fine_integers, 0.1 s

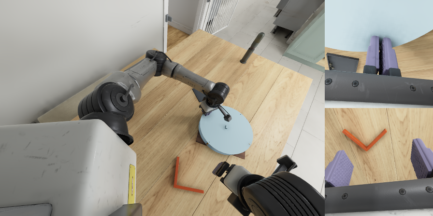R 362 38 274, 13 11 -98, 64 -77 0, 94. L 434 370 62, -1 0 -100, -94 -34 1, 5. Base. Camera 165 66 674, 4 49 -87, 100 -8 0
36240,3809,27391,-28847,-10501,-2557,9400,43380,37016,6201,25650,-18068,-75,502,0,0,0

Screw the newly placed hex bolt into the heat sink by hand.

36216,3806,27383,-28847,-10502,-2556,9400,43272,36926,5701,25650,-18056,-74,17,-2,-5,-2
